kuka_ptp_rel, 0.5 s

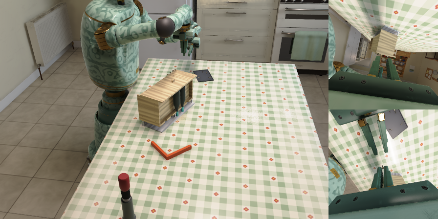R joints 116 12 -96 100 -108 102 -30, 436 5 986, 0 0 -100, 100 -9 0, 6. L joints 38 32 -27 110 126 -87 -26, 444 57 946, -8 -93 -35, 100 -8 -1, 20. Torso joints 261. Base. Camera 699 -1741 1723, -18 82 -54, 98 19 -4

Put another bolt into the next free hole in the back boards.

R: PTP_REL {A1 2.46, A2 19.80, A3 -1.11, A4 18.60, A5 -0.14, A6 0.31, A7 -1.46}
R: GRIP(3.6)
L: PTP_REL {A1 6.94, A2 7.68, A3 -8.45, A4 -2.99, A5 -2.23, A6 2.38, A7 34.60}
